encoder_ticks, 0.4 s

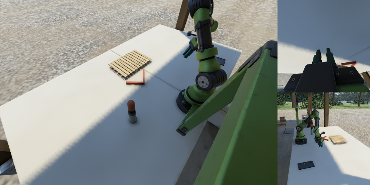R joints 24 45 -59 104 32 93 4, 227 -330 837, 29 26 -92, -66 75 0, 20. Camera 29 445 1297, 40 -44 -80, -74 -67 0
2323,2561,1378,3233,2416,3100,2097,20

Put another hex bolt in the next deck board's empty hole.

2391,2583,1358,3254,2501,3130,2140,21
